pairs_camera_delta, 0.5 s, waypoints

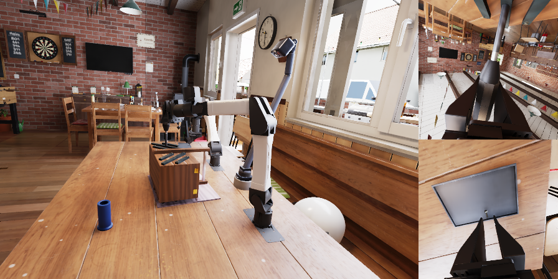R -160 22 1737, -9 96 28, -18 -29 94, 22. L -207 -85 1034, -79 -2 61, -61 16 -78, 34. Camera 483, 7 -97 -24

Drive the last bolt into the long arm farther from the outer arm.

R: position x=+0 y=+0 z=+0 grip=-1 | L: position x=+3 y=-43 z=-11 rotation rx=+4.0 ry=-1.1 rz=+5.5 grip=-11
